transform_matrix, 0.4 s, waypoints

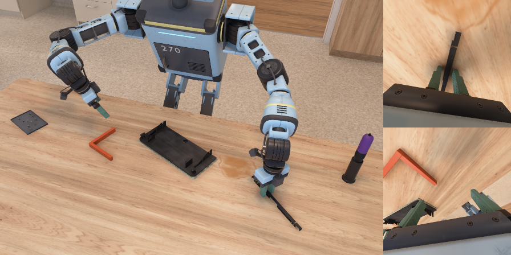R 497 -217 116, -32 28 -90, -70 -71 3, 110. L 638 499 13, -1 1 -100, -72 69 1, 26. Base. Camera 1438 456 942, -73 -22 -65, -30 95 1
right matrix: 0.636 -0.701 -0.324 0.497 -0.642 -0.713 0.283 -0.217 -0.429 0.028 -0.903 0.116; gripper: 0.110
left matrix: -0.694 -0.720 -0.009 0.638 -0.720 0.694 0.006 0.499 0.002 0.011 -1.000 0.013; gripper: 0.026
base: 0.000 0.000 0.000

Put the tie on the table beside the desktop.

left matrix: -0.694 -0.720 -0.009 0.638 -0.720 0.694 0.006 0.499 0.002 0.011 -1.000 0.012; gripper: 0.014
